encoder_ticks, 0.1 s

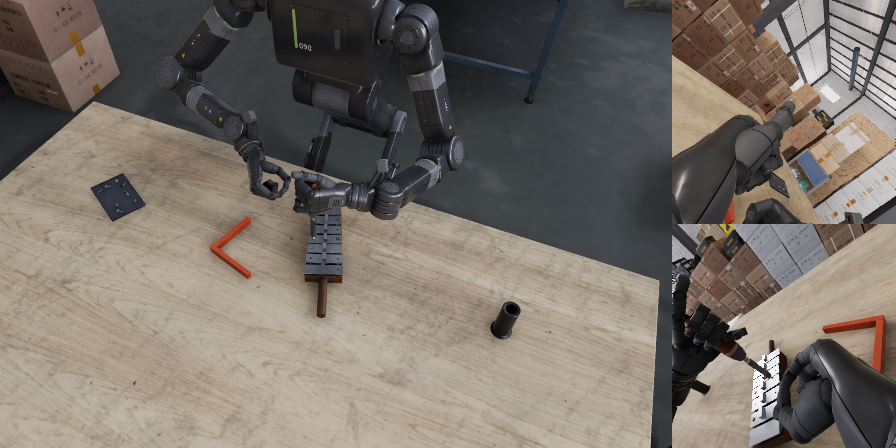R joints 30 39 -67 118 0 -24 127, 382 50 108, -1 96 -28, 99 -2 -11, 0, tips 17 39 106, 19 50 107, 7 45 64, -10 42 58, -22 41 52. L joints 11 26 -8 104 115 -53 13, 425 91 232, -25 -96 10, -96 24 -13, 0, tips 66 -94 79, 21 -35 68, 5 -31 62, -11 -30 62, -30 -50 74. Torso joints 282. Base. Camera 1167 517 1083, -58 -25 -77, -40 91 1
2390,2491,1286,3389,2047,1769,3498,0,17,39,106,19,50,107,7,45,64,-10,42,58,-22,41,52,2178,2339,1958,3232,3361,1444,2198,0,66,-94,79,21,-35,68,5,-31,62,-11,-30,62,-30,-50,74,282,0,0,2048

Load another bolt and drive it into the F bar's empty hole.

2379,2429,1261,3445,1987,1551,3474,0,18,42,104,20,48,106,7,45,64,-11,42,58,-21,41,53,2178,2340,1957,3230,3359,1442,2196,0,63,-96,79,21,-36,65,5,-33,58,-11,-32,59,-30,-50,74,282,0,0,2048
